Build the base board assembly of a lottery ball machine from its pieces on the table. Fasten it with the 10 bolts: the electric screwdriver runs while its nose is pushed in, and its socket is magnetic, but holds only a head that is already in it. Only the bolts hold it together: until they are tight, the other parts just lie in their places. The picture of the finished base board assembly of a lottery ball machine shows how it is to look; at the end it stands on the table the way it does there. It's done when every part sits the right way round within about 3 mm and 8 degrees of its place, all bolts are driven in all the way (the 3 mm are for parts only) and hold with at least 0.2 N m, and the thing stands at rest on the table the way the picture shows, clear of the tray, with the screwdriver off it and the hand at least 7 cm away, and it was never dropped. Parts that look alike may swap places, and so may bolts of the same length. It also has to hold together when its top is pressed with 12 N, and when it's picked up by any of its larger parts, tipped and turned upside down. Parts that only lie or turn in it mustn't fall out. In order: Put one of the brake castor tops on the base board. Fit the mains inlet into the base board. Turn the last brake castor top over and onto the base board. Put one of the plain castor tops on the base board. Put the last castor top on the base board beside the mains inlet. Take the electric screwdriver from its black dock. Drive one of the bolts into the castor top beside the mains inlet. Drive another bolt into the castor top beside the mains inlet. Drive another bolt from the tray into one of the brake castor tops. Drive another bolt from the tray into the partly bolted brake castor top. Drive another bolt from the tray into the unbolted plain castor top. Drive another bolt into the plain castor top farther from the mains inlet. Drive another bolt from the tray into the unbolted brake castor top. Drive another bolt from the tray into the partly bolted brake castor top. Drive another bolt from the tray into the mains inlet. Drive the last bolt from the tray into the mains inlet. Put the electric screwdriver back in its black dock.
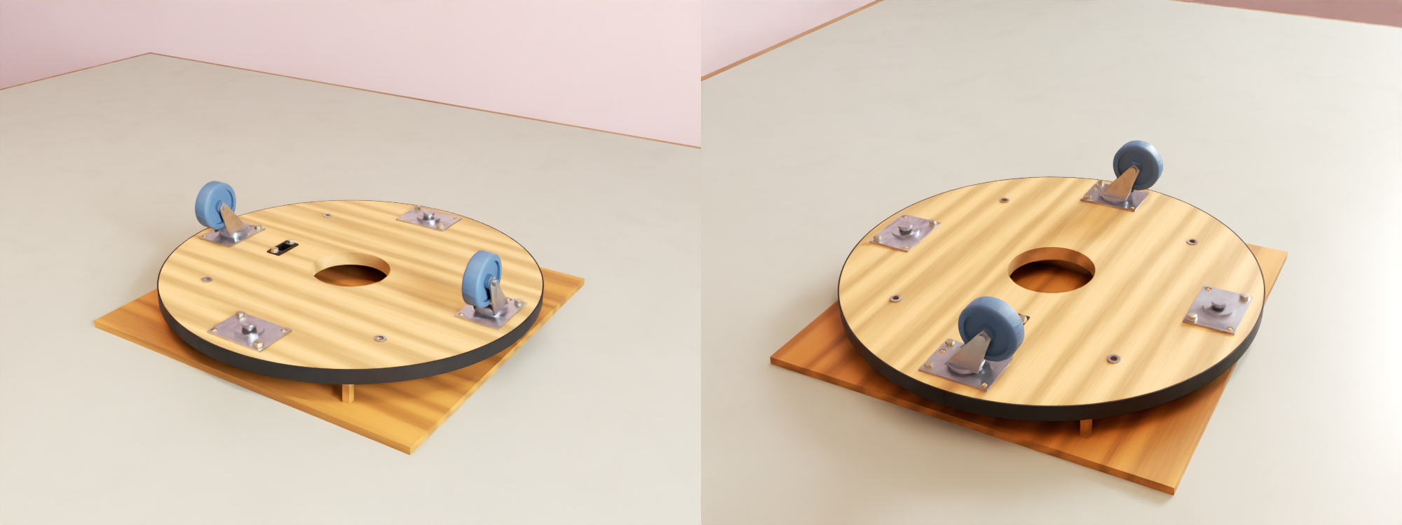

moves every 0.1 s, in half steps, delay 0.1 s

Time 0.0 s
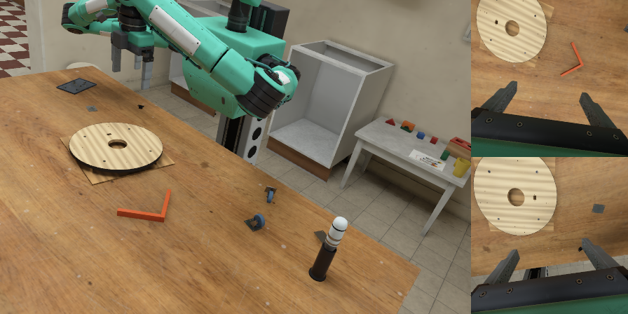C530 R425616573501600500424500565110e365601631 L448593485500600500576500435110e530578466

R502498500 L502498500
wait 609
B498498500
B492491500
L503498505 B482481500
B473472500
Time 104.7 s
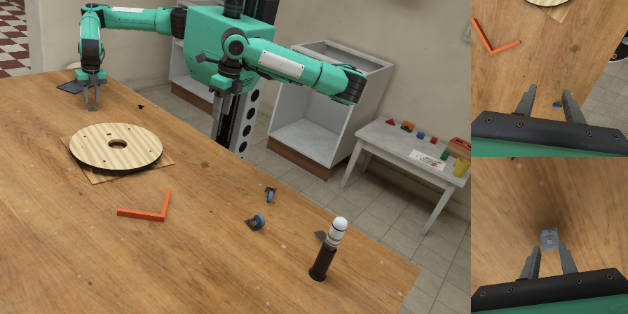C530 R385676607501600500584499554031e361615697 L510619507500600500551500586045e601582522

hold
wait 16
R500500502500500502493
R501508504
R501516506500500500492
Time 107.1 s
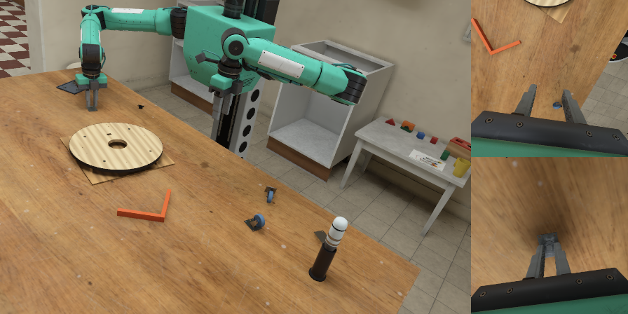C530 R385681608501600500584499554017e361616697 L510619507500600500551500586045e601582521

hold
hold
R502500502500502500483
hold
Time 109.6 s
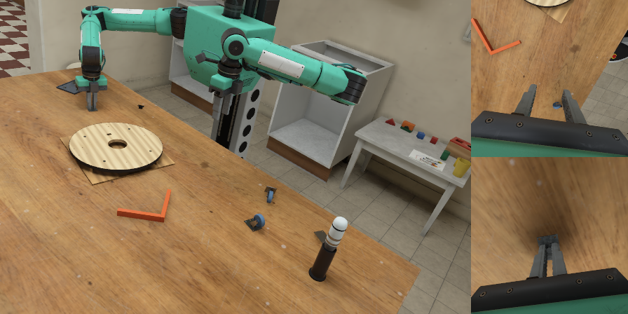C530 R385683608501600500584499554009e362617697 L510619507500600500551500586045e601582521

R509464494
R524452483500498502500
R544450468
R563458456500498500500e499490430
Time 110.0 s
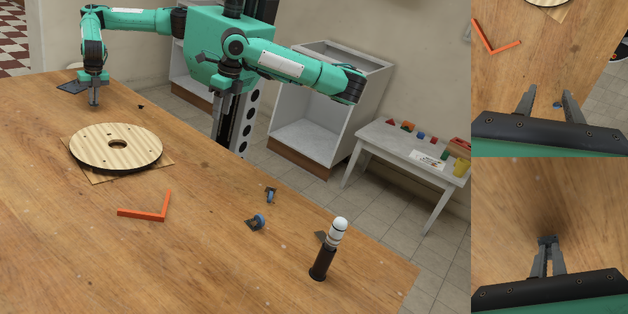C530 R388675605500600500584500554009e361615695 L510619507500600500551500586045e601582521

R574468448
R580474443500496500500
R582478442
R580482441500496498500
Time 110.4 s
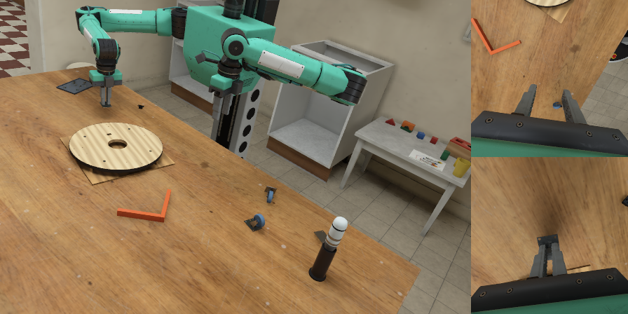C530 R404668593500600500583500556009e361614678 L510619507500600500551500586045e601582521

R580484441500496498500
R580484441498496500500e528494406
R580486441498496500500
R580490441498496500500
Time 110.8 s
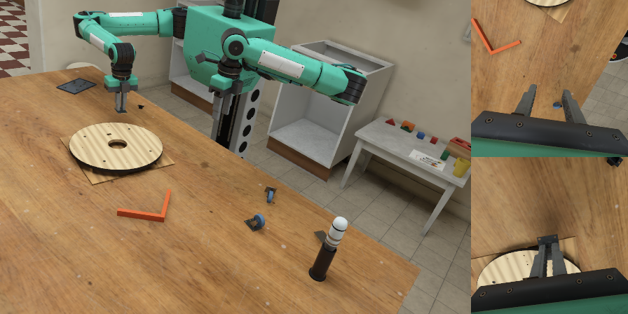C530 R422665579500600501581499559009e366614657 L510619507500600500551500586045e601582521

R580494441500496500500
R580494441500496500500
R580498443498496500500
R578506443
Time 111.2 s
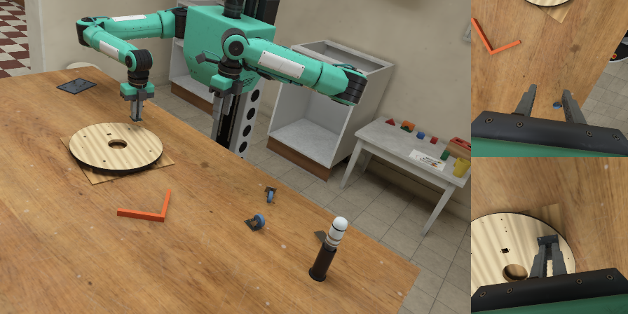C530 R440664566500600501579499561009e376614637 L511619507500600500551500586045e601582521

R568516451498498500500
R553526462
R531530478498498500500
R512528492 L499496504
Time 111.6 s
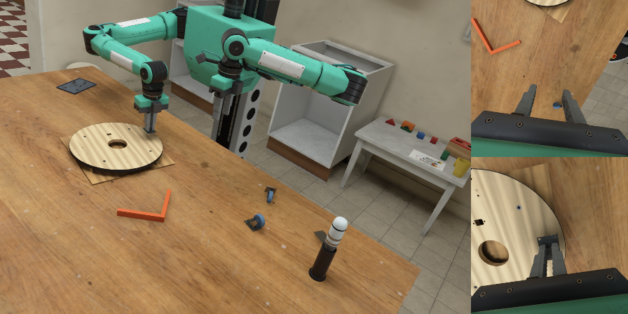C530 R453669556500600501578499562009e387616623 L511619507500600500551500586045e601582521

R502518500
R500506502
R500500502
hold
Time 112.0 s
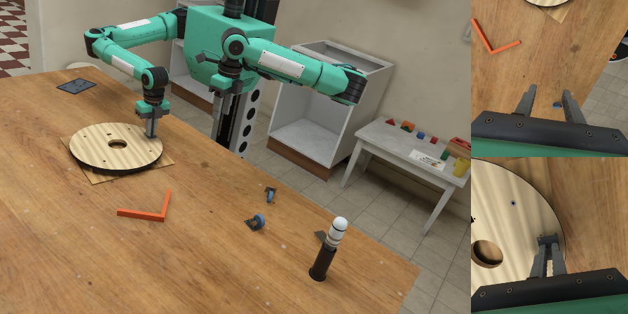C530 R454672555500600500578499563009e389618622 L511619507500600500551500586045e601582521

hold
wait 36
R501506504
R500514508
R500514508502500502500
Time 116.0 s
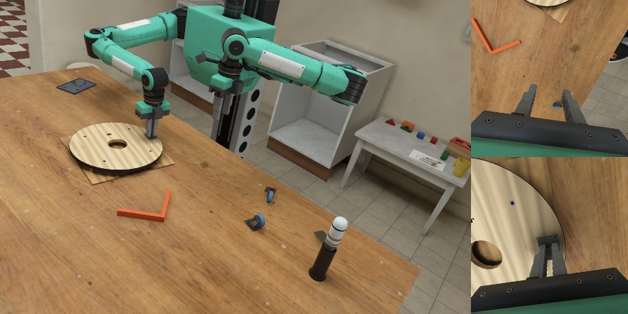C530 R454673555500600500578499563009e389619622 L511619507500600500551500586045e601582521

R501508504
R502504502500500500500
hold
hold
hold
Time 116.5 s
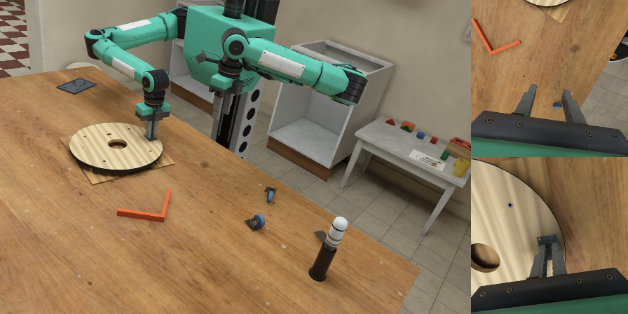C530 R454675556500600501578500563009e389620622 L511619507500600500551500586045e601582521

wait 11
R500502502
R500500502500500500517
hold
hold
hold
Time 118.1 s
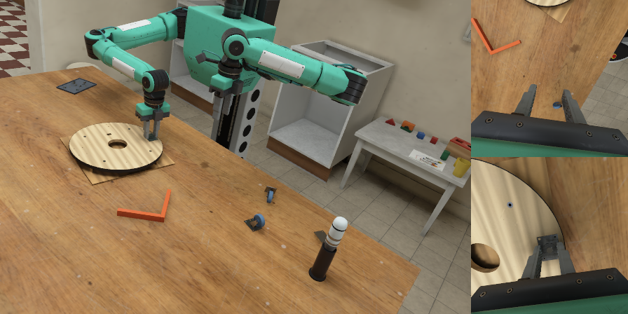C530 R454675555500600501578500562026e389620622 L511619507500600500551500586045e601582521

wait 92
R499496504 L499498504
R499484504 L491502514500502500500
R495470505 L482508529500504500500
R476462515 L470514547500508500500
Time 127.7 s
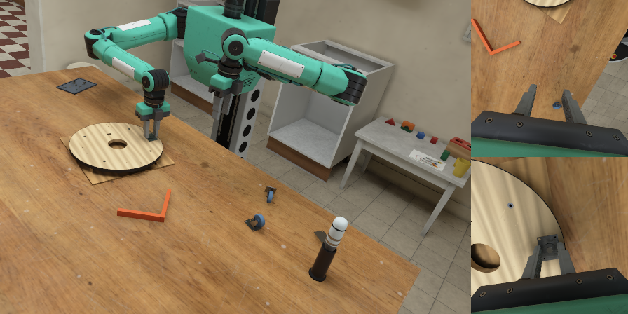C530 R454673556500600501578500562026e389619622 L510619508500600500551500586045e600582521

R451458526500500500505 L460520561500510500504
R427458536 L451526575500514500500
R413460543 L444530582500518500500
R408462548 L441534584500522500497e437486478
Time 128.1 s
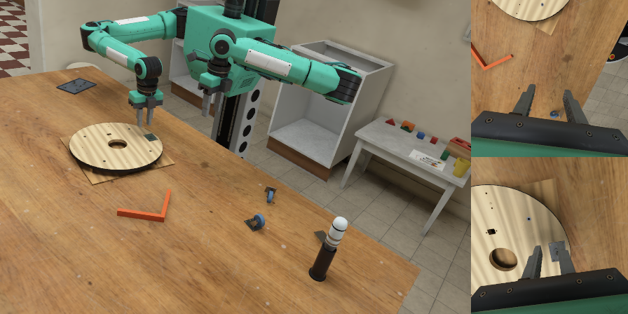C530 R442664562499600501578500563026e379613633 L500625523500600500559500580049e591580517

R409464550500500500507 L441536586500524500500
R409468550 L445534586500524500500
R410468548500498500509 L444534588500524500500
R410470548 L442534588502526502500e407490486
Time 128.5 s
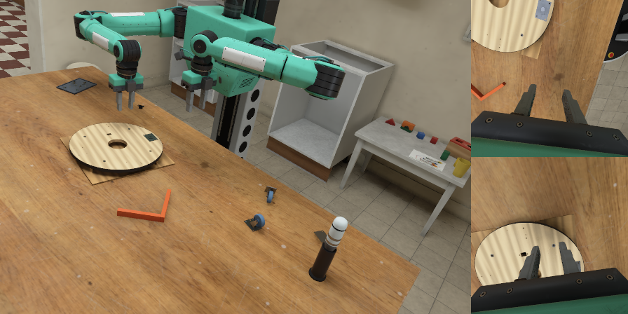C530 R424658571500600500578500563033e370610646 L489632539501600500571500570046e578578514

R408472550 L440534587502528502500
R408472550 L442530588500530500500
R410472548500500500505 L442530588500530500503
R410474548 L443530586502528500500e388500507
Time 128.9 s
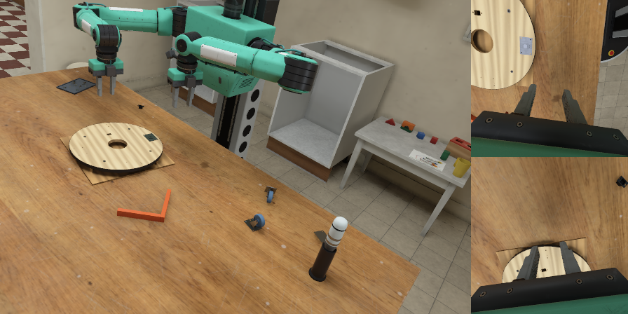C530 R401651582500600500577500563042e362606669 L475640560501600500586500551046e550577511

R410476546 L445532584502528500500
R408474546500500500500 L445532586500530502500
R410474546500500500503e493484562 L442532588500530502500
R424476541 L442536588502528500500e384516535
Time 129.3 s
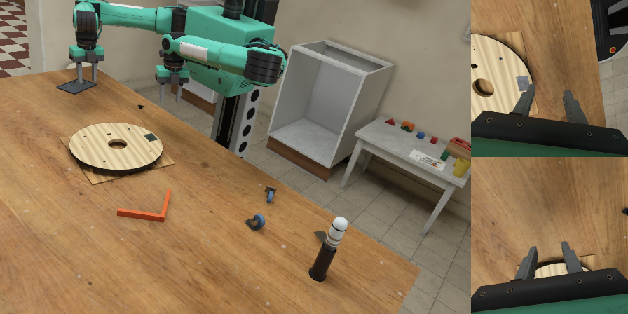C530 R384646591500600500577500563042e360605681 L464647576501600500594500534049e531577514

R438478534 L442538588502526500505
R458484524 L444536590500526502500
R474492517 L446536589500526502500
R488494508 L445536586502524502497
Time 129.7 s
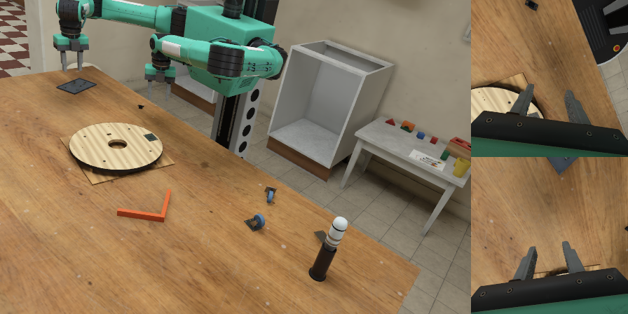C530 R369642599501600499577500563045e360601691 L449656599501600500599499511054e500582527

L445538584502522502500
L446538580500520502500
L447538577500518502500e427528566
L453536568502514500500
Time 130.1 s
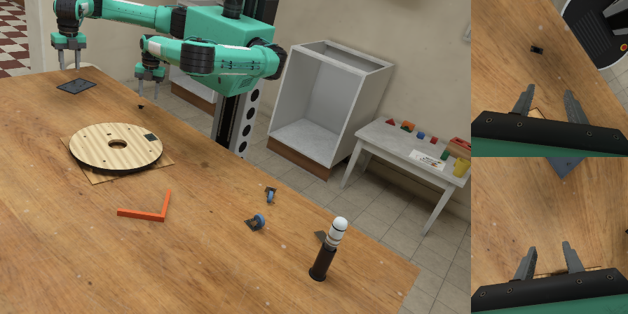C530 R367642600500600500577500563045e360601692 L438664615500600500600499496051e485588538

L464534556502510500500
L479530532500506502500
L493526513
L500514502
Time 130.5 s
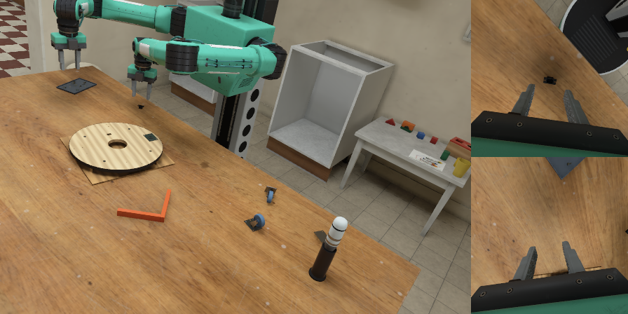C530 R367642600500600500577500563045e360601692 L430671627501600500599499488051e475593549

hold
hold
hold
hold
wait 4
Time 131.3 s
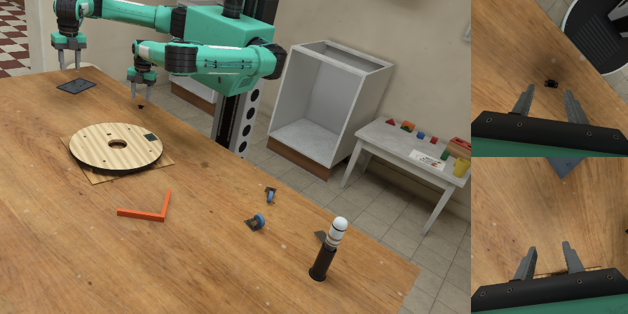C530 R367642600500600500577500563045e360601692 L430673627500600500599500488051e474594550

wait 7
L504500501500500500494
L504508501
L506518499500500500493
L506526499
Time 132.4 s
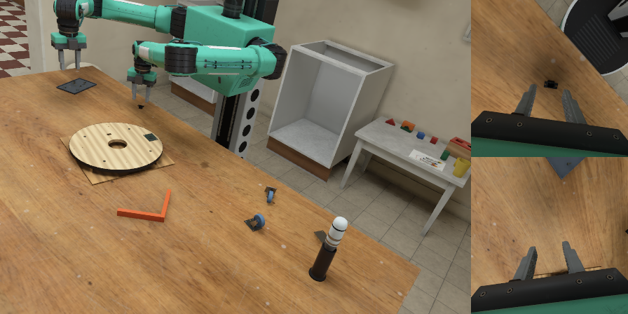C530 R367642600500600500577500563045e360601692 L430675627500600500599500488038e474595550

L506530501
L504526501500502502500
L502516498
L504506499
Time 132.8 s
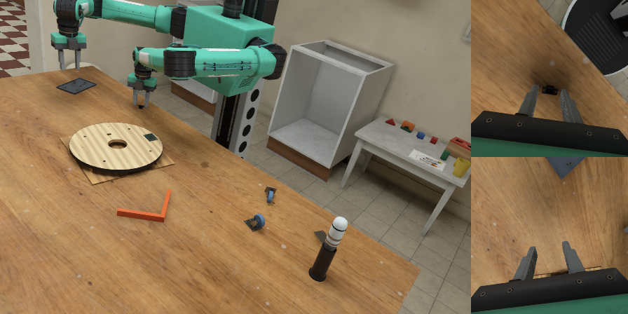C530 R367642600500600500577500563045e360601692 L431681627500600500599500487038e474598550

hold
hold
L502498500500500500462
hold
hold
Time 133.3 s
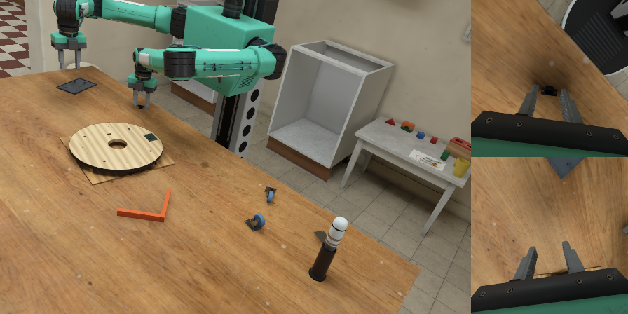C530 R367642600500600500577500563045e360601692 L431681627500600500599500487038e474599550

hold
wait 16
L502494500
L502480498
L502466490500498500500
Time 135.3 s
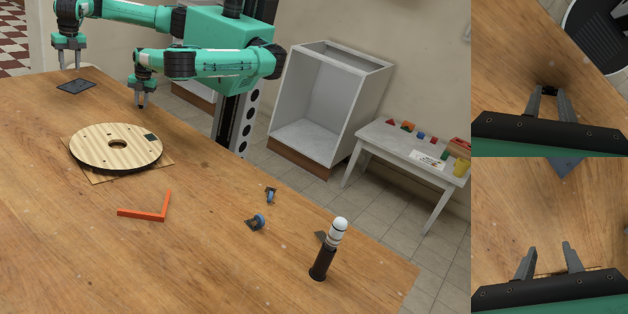C530 R367642600500600500577500563045e360601692 L431681627500600500599500487027e474599550

L500454473498494498500
L494450450498488498500
L490456424499482496500
L487464409497476493500
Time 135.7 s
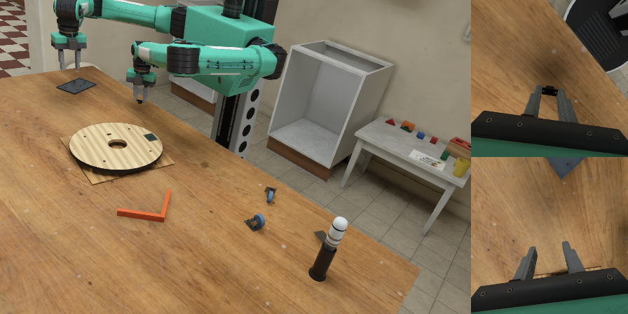C530 R367642600500600499577500563045e360601692 L429671619501600499600499494027e480592543

L488472403498470491500
L488478401496468491500
L488482401494466491500
L486484401493464492500e527484479
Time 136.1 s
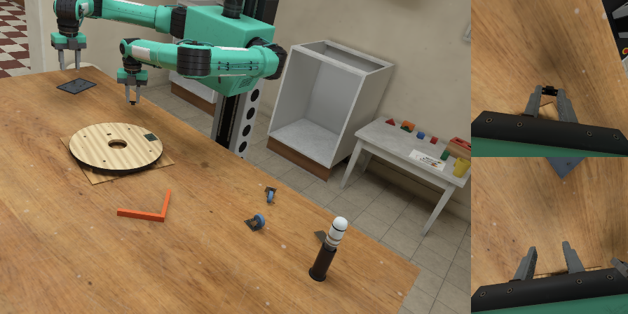C530 R367642600500600500577500563045e360601692 L426666600507600498599493513027e486590537

L489484399493464492500
L489484397492464490500
L490488396491464492500
L487494397491468492500
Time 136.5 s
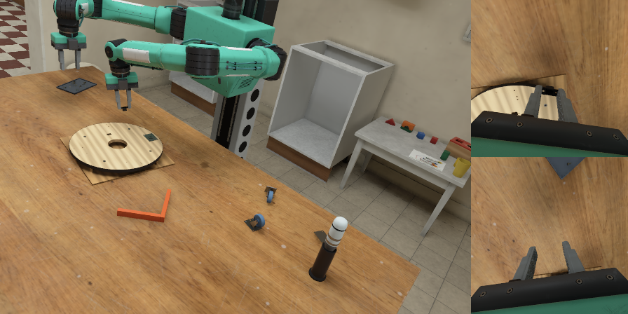C530 R367642600500600500577500563045e360602692 L423663578515599497591487540027e492587532

L485502399491472494500
L485512409493476494500
L489524426495482497500
L495532448494490499500
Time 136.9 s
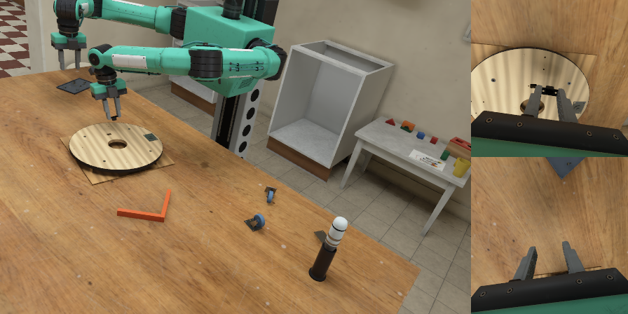C530 R367642600500600500577500563045e360602692 L419664554522597496578485561027e494590530

L499530477
L501522496
L502510500500500500500
hold
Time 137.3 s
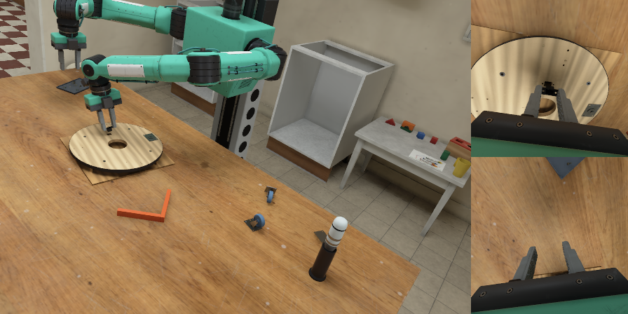C530 R367642600500600500577500563045e360602692 L418670549522597494576486563027e493592530

L504498501
hold
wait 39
L502502500
L502508498498500500500
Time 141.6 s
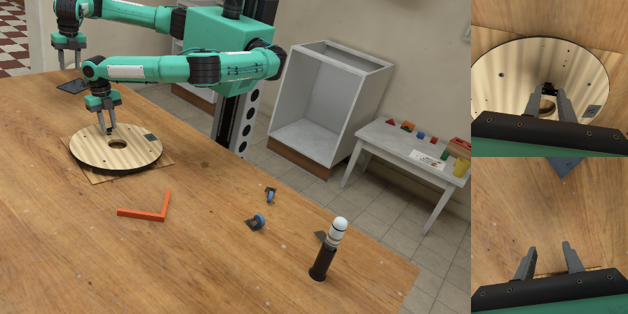C530 R367642600500600500577500563045e360602692 L418671549523597495576486564027e493592530

L504510499
L504510501
L500506500
L496502501
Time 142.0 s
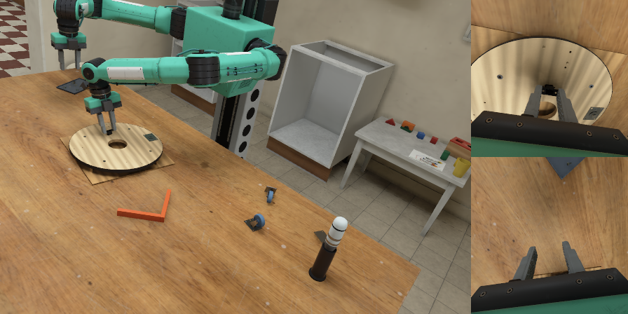C530 R367642600500600500577500563045e360602692 L418673549523597494576486564027e493594530

hold
L500500502
L500502500500500508500
L502502500504502517500
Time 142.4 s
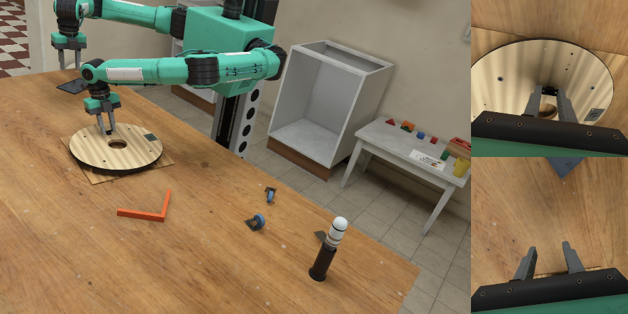C530 R367642600500600500577500563045e360602692 L418673549523597494576486564027e492594531

L502502500507502524500
L502502500507502524500
L504502501506502520500
L504502501504500517500
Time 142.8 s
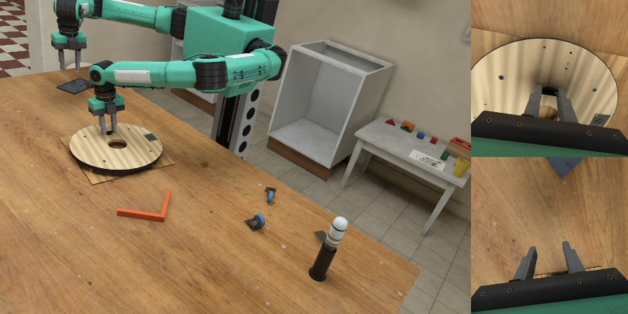C530 R368642600500600500577500563045e360602692 L418674549509600497578495562027e500594525

L504500501503500513500
hold
hold
hold
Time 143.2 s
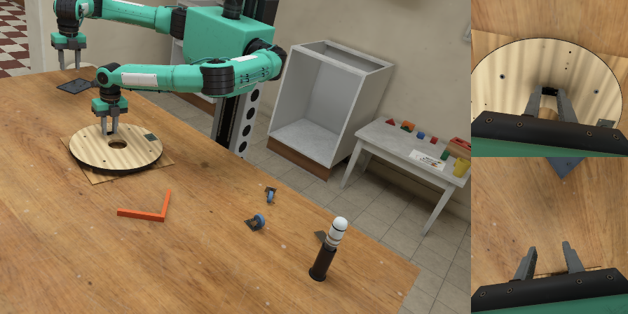C530 R367642600500600500577500563045e360602692 L418674549500600500578500562027e505595522

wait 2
L502500500
L502504500
L502508500e493500503
Re499504494
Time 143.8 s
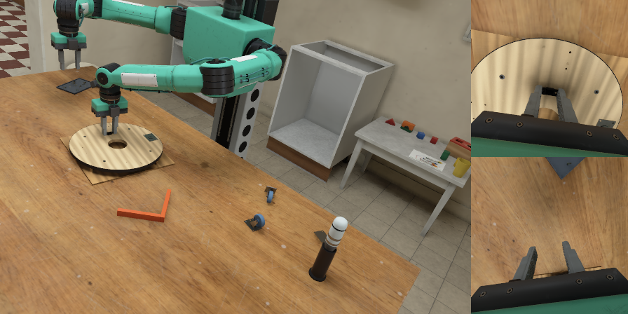C530 R367642600500600500577500563045e360602692 L418675549500600500578500562027e504595522

L502502500500500500516
hold
hold
L504502501
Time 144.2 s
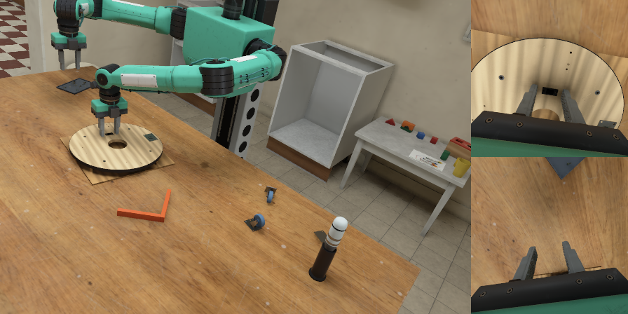C530 R367642600500600500577500563045e360602692 L418675549500600500578500562042e504596522

hold
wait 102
R507496497498496498500 L504496501
R519494490495492495500 L504482499
R531490480490482490500 L516470493500498500500
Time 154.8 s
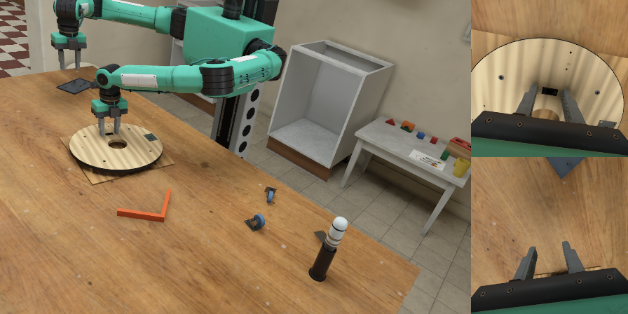C530 R368642600501600499577500564045e360602692 L418675549500600500578500562043e504596522

R546488469483470484500 L541468482500492500500e536474483
R555488461476460480500 L568472470500484500504
R563488456466450476500 L586478463500476500500
R567484455458444475500 L597484459500470500500
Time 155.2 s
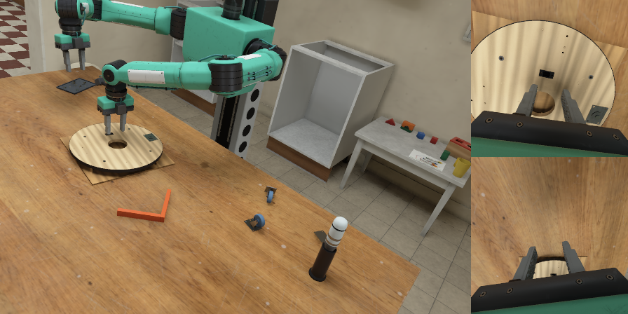C530 R376640593513598488562501579045e360604690 L426669545500600500574500567047e512590519

R565484457454444478500 L597488455500468500500
R562484458449446481500 L598492453500464500500
R560484458445450482500 L598494453500462500500e594490479
R558484459442454485500 L596494455500460500500
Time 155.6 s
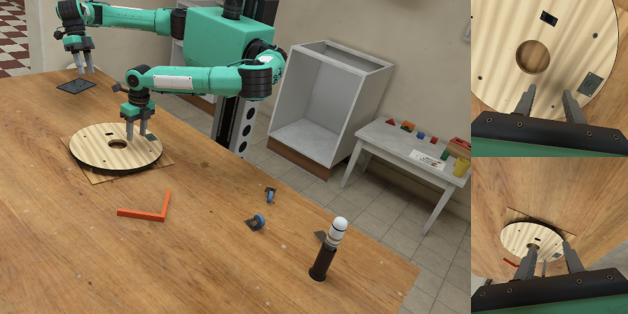C530 R390637583538586467526524593045e360612691 L447667536500600500556500583047e534588512

R555482463439456489500 L598494453500456500500
R555484465436458492500 L602498454500454498504
R557480461432462494500 L602494452500454500500
R560480460429468495500 L602496454500452500503e604502510
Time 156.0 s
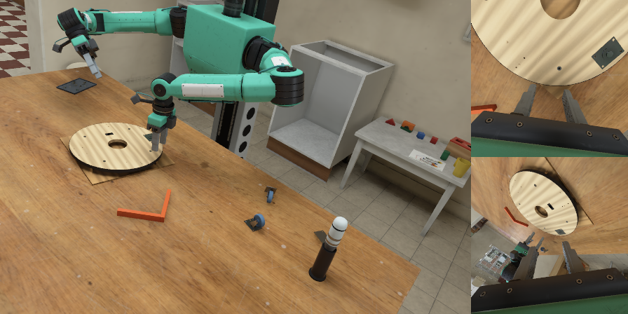C530 R402633575559562449500563577045e362622693 L468666525500600500526500597047e557587509

R560478458429474497500 L599498458500450498500
R558478459435478498500 L597500459500448498500
R551482462445486500500 L595500457500448500500
R544486468457492501500 L597500455500448500500
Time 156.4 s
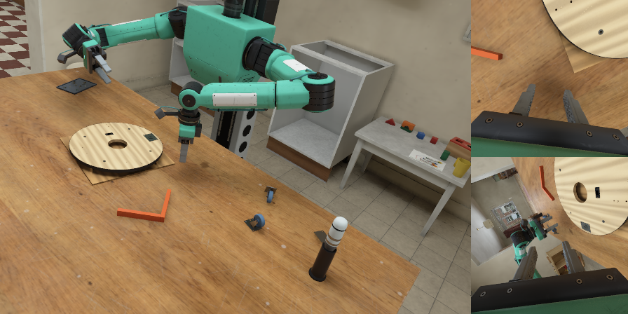C530 R414628565572531438489593535045e367638688 L490666515500600500488500599050e580588512

R533490478471494500500 L597500455498446500506
R521494488486498499500 L597502457498446498504
R509496498494500499500 L595500457500446498500
L593498457500446500500
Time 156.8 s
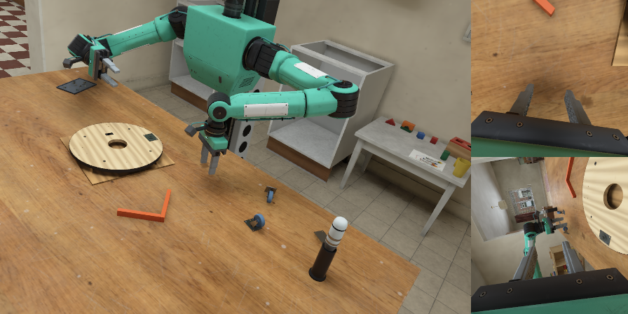C530 R421626560575517436488599512045e372647683 L511666505500600500450500587054e601593520

L595500457500448500500
L599502456500448500500
L599500456500448500500
L597500457498448498504
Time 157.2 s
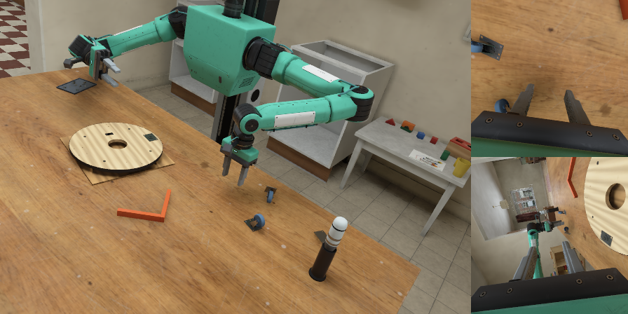C530 R421626560575516436488599511045e372648683 L532667495499600500420499560054e618598530

L597500459498450498500
R500500502 L597500459500452500500
L595500459500454500500e531522535
Re497498497 L595502457500456500500
